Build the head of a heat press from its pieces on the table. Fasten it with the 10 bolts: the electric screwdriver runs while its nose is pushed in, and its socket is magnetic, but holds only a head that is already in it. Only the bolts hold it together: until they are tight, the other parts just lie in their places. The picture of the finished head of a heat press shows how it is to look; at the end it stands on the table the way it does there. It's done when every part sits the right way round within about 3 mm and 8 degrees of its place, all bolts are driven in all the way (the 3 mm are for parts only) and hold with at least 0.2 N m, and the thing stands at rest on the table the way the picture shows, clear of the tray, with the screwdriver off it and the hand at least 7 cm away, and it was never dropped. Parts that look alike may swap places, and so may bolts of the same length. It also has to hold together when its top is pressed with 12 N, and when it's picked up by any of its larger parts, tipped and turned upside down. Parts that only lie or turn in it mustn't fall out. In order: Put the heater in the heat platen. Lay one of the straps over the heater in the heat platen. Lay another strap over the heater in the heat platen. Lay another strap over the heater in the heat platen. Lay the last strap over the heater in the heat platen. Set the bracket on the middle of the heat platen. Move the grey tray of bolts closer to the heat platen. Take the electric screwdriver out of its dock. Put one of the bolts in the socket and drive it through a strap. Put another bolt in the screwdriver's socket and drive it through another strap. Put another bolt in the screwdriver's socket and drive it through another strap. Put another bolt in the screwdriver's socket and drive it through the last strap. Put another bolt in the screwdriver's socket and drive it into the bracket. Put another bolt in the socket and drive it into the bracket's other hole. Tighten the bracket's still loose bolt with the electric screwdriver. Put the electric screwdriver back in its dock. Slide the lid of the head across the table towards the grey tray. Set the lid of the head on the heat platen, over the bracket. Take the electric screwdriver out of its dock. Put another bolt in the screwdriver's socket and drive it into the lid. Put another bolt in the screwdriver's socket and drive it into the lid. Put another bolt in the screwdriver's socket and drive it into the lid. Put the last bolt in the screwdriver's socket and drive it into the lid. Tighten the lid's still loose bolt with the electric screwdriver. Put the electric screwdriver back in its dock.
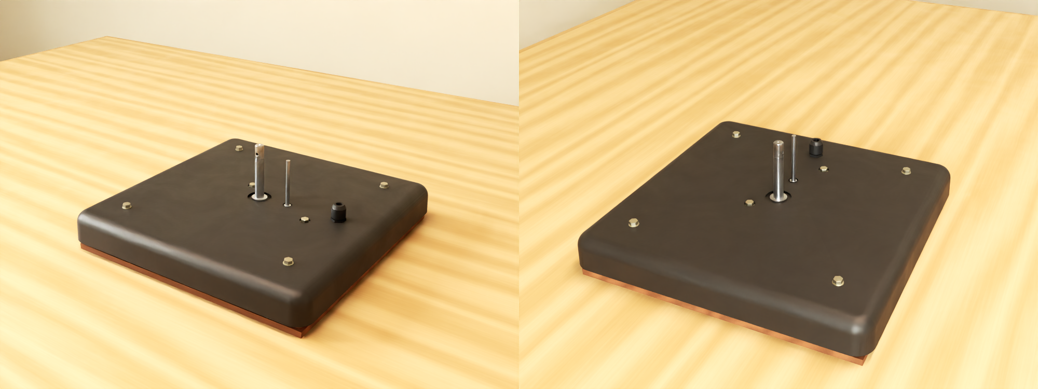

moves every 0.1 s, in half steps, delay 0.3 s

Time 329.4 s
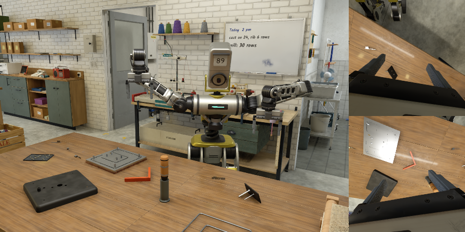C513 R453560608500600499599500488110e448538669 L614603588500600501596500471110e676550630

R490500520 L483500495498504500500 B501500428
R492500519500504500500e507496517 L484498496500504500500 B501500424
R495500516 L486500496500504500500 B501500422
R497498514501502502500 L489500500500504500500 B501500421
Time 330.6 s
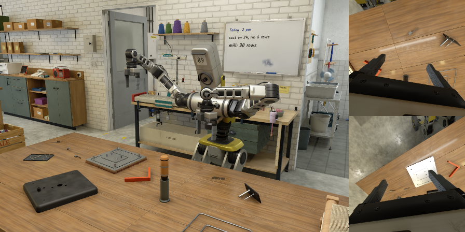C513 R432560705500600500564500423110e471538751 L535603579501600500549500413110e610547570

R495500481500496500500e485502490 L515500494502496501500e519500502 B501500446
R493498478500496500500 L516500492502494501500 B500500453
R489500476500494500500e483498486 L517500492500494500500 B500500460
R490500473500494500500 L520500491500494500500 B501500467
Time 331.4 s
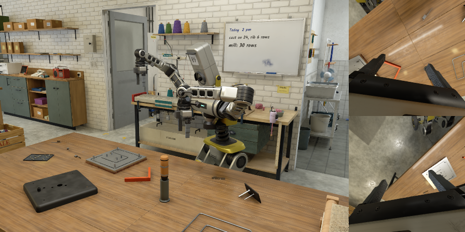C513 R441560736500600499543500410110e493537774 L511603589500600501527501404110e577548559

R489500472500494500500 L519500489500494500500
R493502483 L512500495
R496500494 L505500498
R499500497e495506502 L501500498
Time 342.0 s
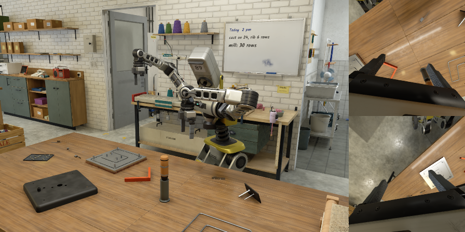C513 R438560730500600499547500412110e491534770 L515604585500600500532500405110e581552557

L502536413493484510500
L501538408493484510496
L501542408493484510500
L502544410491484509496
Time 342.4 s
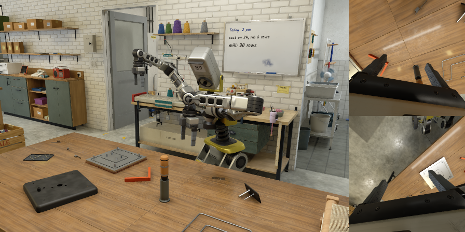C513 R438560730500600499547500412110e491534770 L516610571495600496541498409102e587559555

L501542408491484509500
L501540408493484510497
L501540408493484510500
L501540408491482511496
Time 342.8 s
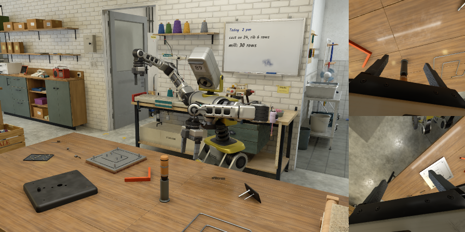C513 R439560730500600499547500412110e491534770 L516619551489599490552497415094e594567554

L501540408490482510500
L502540410491484509496
L502538413493484510500
L502536413491484511500
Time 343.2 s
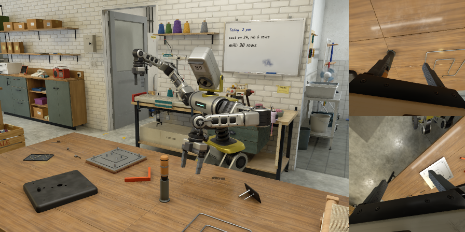C513 R438560730500600499547500412110e491534770 L517629530483597482563497422087e597572554

L501538411491484511500
L500540410493484510500
L497540409493484510500
L495536410491482511503
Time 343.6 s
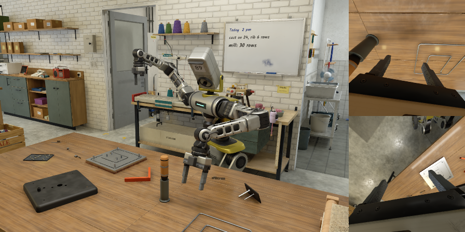C513 R439560730500600499547500412110e491534770 L518637510479594474572497431083e595574553

L497534416493484510500
L498530428493486507495
L498522445493490507500
L496514463495492506500
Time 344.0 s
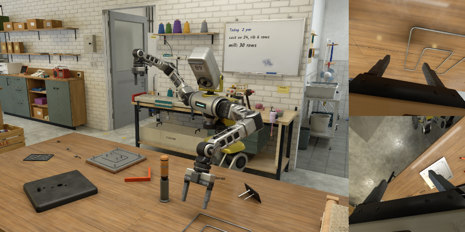C513 R439560730500600499547500412110e491534770 L518646490476591466581499441086e587576552

L496506483498496504500
hold
hold
L500500500
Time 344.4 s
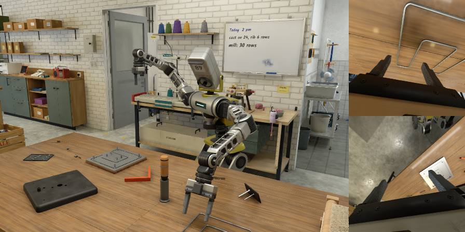C513 R439560730500600499547500412110e491534770 L518651479475589461585500447081e579580551

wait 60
L500502500500500500497
L498514497500500500507
L495530493500502500497
L494538492
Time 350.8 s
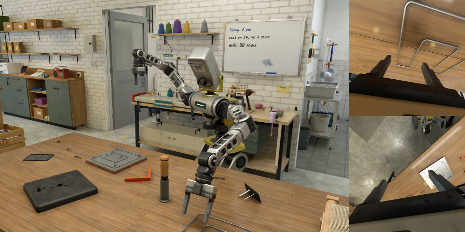C513 R439560730500600499547500412110e491534770 L518651479475589461585500447081e578580551

L493538493
L494532492
L495526489
L497516492
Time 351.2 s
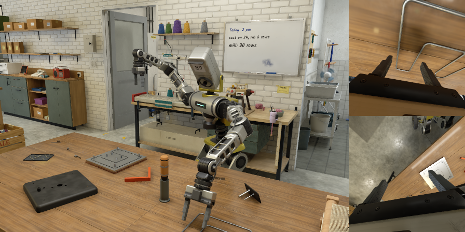C513 R439560730500600499547500412110e491534770 L517657478475589461584501446075e575584551

hold
hold
L500500500500500500460
L500500500500500500460
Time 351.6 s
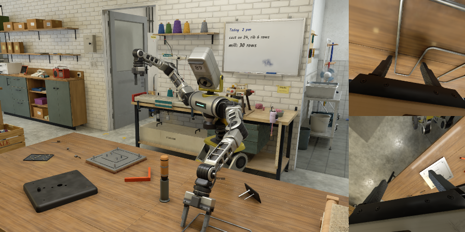C513 R438560730500600499547500412110e491534770 L516662476475589461584500446075e570588552

L500500500500500500460
L500500500500502500490
L500500500500502500490
L500500500500500500490
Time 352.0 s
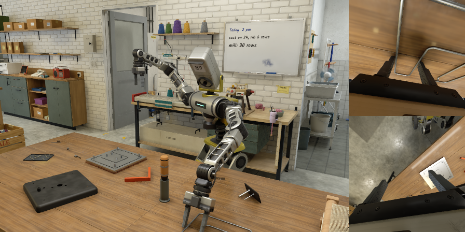C513 R438560730500600499547500412110e491534770 L516662476475589461584500446062e570588552

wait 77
L500498500
L500482500
L499462498
L500440497
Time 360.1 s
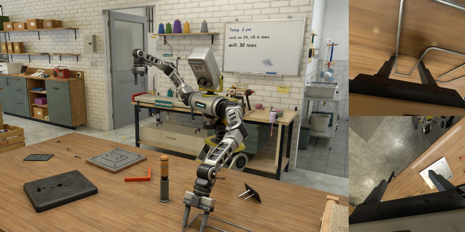C513 R439560730500600499547500412110e491534770 L516662476474589461584501446062e570588552

L500426500
L501414502e520456498
Re500500500 L501406502
L498404501e514460502
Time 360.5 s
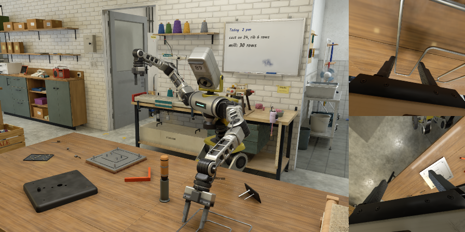C513 R438560730500600499547500412110e491534770 L516655476474589461584501446062e573584552

L498404501
L497400500
L499402498
L497402502499502498500
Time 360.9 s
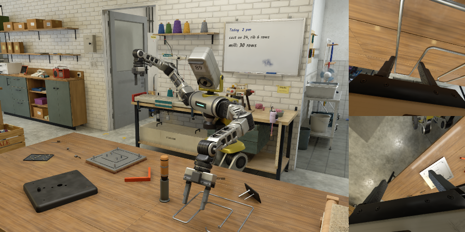C513 R439560730500600499547500412110e491535770 L516635476474589461584501446062e577576551

L497402510499504498500
L497408524500514500500e512464506
L496422540500524500500
L495448552499530498500
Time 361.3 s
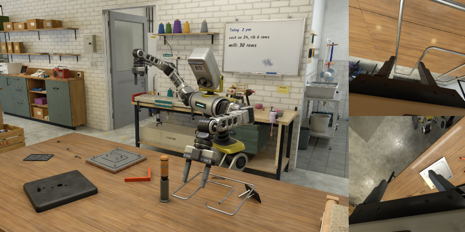C513 R438560730500600500547500412110e491534770 L515613477474589462584501445062e577568552

L496474560499532498500
L492488562500534500500
L492494562500536500500
L491500563500536500500
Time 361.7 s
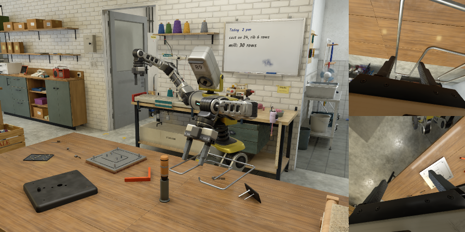C513 R438560730500600499547500412110e491534770 L515596485469589466574500433062e582563553

L492500562500536500500
L495498562500536500500
L495498565500536500500
L494500563500536500500
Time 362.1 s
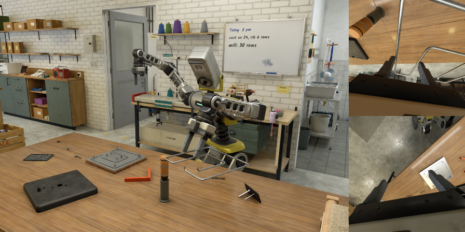C513 R438560730500600499547500412110e491534770 L513595499460588475553500415062e591566553

L495500562502534499500
L496500564500534497500
L499500564499536498500
L499500564500536500500
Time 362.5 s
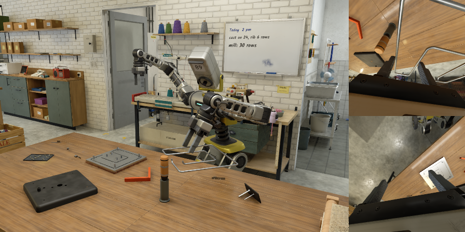C513 R439560730500600499547500412110e491534770 L511595513454588487527500404062e596569554

L498502563500534500500
L498500563500534500500
L500498562500536500500
L500496562500536500500e504494502
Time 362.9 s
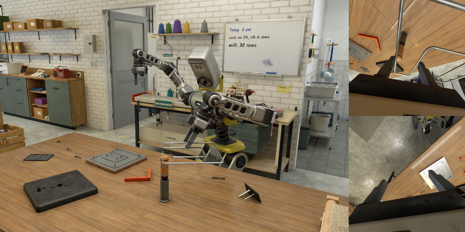C513 R438560730500600499547500412110e491534770 L511595527454589501500501400062e599570554

L496498564498534501500
L496496564498534501500
L498498563500536500500
L497498561500536500500
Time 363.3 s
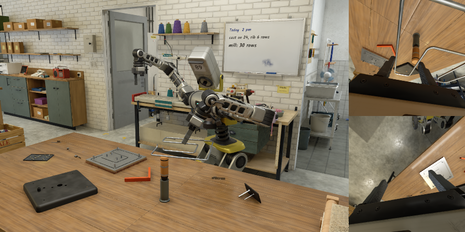C513 R438560730500600499547500412110e491534770 L511595541455589514473501404062e600571555

L495500562500534500500
L495498562500534500500
L497498561498536501500
L500498562498536501500e487486499
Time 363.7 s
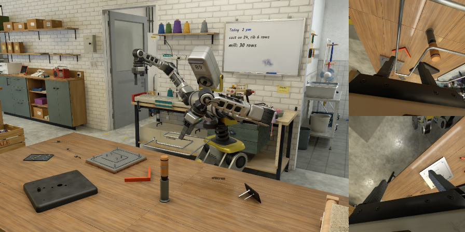C513 R438560730500600499547500412110e491534770 L510595555461588525448501415062e599570554

L502500562500534500500
L502504562500534500500
L501514560500534500500
L499536557500532500500
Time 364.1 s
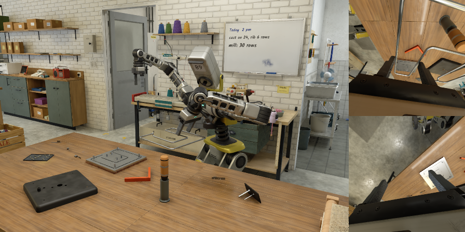C513 R438560730500600499547500412110e491534770 L509595569469588535426501432062e595568554

L499560550501528502500
L499584530500518503500
L501596512498508501500e503518498
L501596502
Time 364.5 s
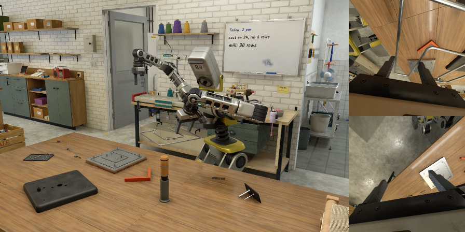C513 R438560730500600499547500412110e491534770 L509599583479589542411501454062e591567553

L502586499
L502566499
L502542499
L502522499
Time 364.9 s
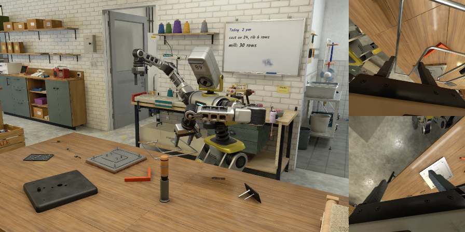C513 R438560730500600499547500412110e491534770 L509617587483588543407501462062e590571553

hold
L500498500
hold
hold
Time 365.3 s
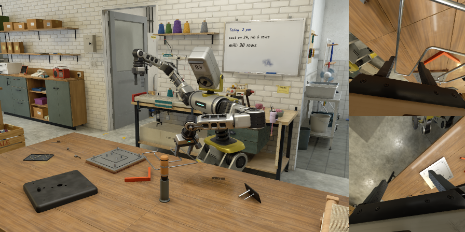C513 R438560730500600499547500412110e491534770 L510630587483589543408501462062e590574552

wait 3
L500500500500500503500
hold
R502500503 L497498502 B495500493
R506500515500504500500 L489498508500504500500 B486500481
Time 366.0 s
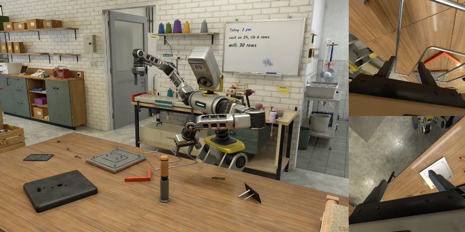C513 R438560730500600499547500412110e491534770 L510630587483589543408501462062e590574552

R516498535500508500500 L477496516500508500500 B476501466
R523498550498510501500 L469496526498510501500e452484499 B467501453
R526500551500512500500e525522528 L466498527498510501500 B460502442
R525500544500510500500e533508517 L471498528500510503500 B455503435
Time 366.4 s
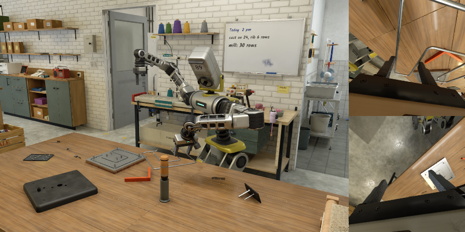C513 R442560736500600500543500410110e496534774 L508630591484588544406501465062e588573553

R525498532500508500500e532500511 L480498522500508503500 B452503431
R519496521500506500500 L486498515 B451503429
R510500513e512498502 L491498511499502502500 B452503431
R502500501 L499500502 B456503436
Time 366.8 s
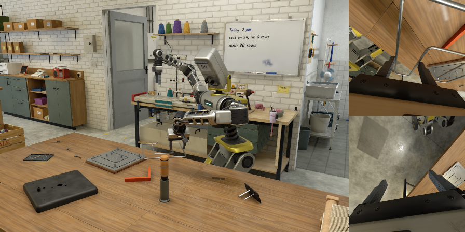C513 R475561772500600499520499402110e535538796 L503630615496588547401501490062e571571559

R492498487503498499500e491498496 L505500489502498501500 B462502444
R479500480503494499500 L509500477502494501500 B469502455
R468502476500492500500e472494494 L512500470502492501500e532500483 B478501468
R460500468500490500500 L515500463500490500500 B488500483
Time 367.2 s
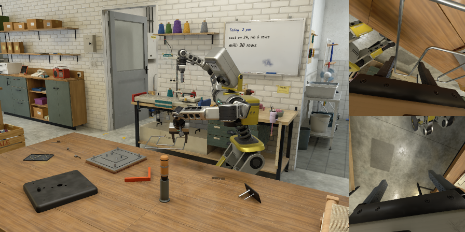C513 R520560799499600499496499400110e583538808 L509630640507589546401500514062e561570570

R456500468500490500500 L516500461500490500500 B499500493
R463500471500492500500e469488490 L514500469500492500500 B509500492
R484500488 B518500482
R507504510500502500500 L493500510499502502500 B527499470
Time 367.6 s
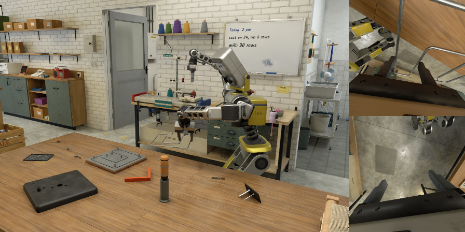C513 R536560803499600500491500400110e600536808 L517630644509588546402500518062e566571571

R523502521500506500500 L485500524499506502500 B536498460
R530500521498508499500 L485500526500508500500 B544498452
R530502517498508499500 L488498526500508500500 B550498444
R529502514500508500500e525506502 L490498524499508502500 B556497438
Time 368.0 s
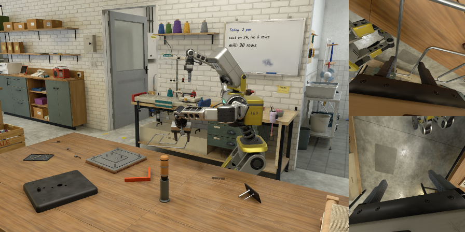C513 R531560804499600500489500401110e596535808 L509630646509588546402500520062e556572572

R528500512500506500500 L492500523499506502500 B561496433
R521500507500504498500e520498494 L494500517502504500500 B564495430
R515500505500504498500 L496498513502504500500 B566495427
R514498501e511496493 L499498510 B567496427
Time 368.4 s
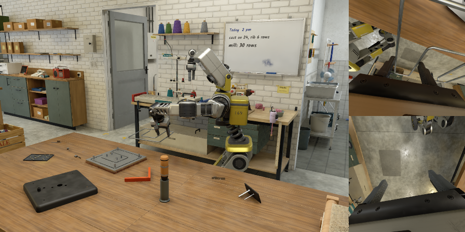C513 R536560822499600500466499406110e600538813 L479630673520589542409500542062e509571591

R508500502500502500500 L500498506500502502500 B566496428
R500500500 L500498500 B563496431
R496500500500500500500 L500498496500498502500 B559496435
R490500501500496500500 L501498492 B554497440
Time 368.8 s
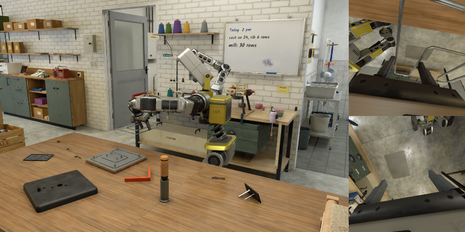C513 R542560840499600500444500417110e601538816 L449630710530588536423501564062e458570624

R484500503e486500511 L500498488502496502500 B548497447
R480500502500496500500 L498498482502494500500 B540498455
R474500503500494500500e481498513 L496498476500492500500 B532499464
R468498503500492500500 L494498473501492502500 B524500474
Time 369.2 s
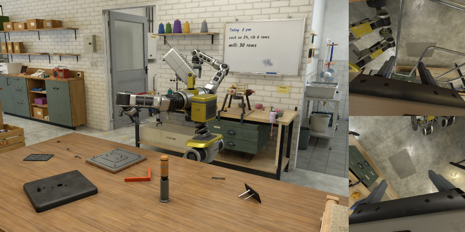C513 R545560855499600500429500430110e599538819 L429630746536589529437500578062e421570660

R464498505500490500500 L493498471503492501500 B514500485
R461498505500490500500e472488512 L493498468502492499500 B505500495
R463498503501492502500 L492498467500492500500 B501500503
R465500504501492502500 L493498468501492502500 B502500509
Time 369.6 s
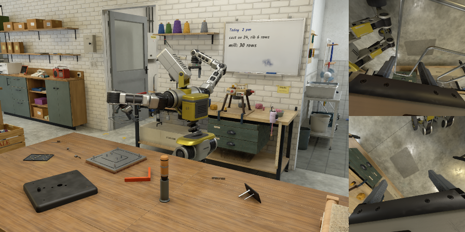C513 R544560865500600500424500435110e594537824 L420630764538589527442500581062e405572678

R467502503502494499500 L491500475500494500500 B504500515
R471500501500494500500 L494500481500494500500 B506500520
R475500502500494500500 L496498480500494500500 B507500526
R478500503500496500500 L498498480500496500500 B509500532
